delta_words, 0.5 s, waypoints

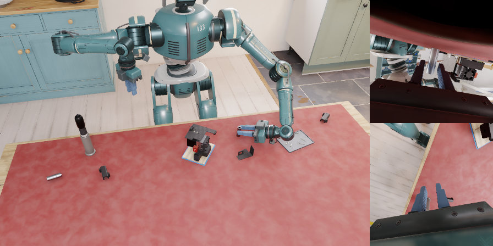R -238 756 1032, 0 100 1, 73 0 -68, 22. L 256 987 1021, -89 26 38, -39 0 -92, 30. Base. Camera 1029, -1 68 74, 100 1 0

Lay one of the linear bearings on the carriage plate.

R right 0 L left 1 away 1 tipaway 0 close 30 B500500500
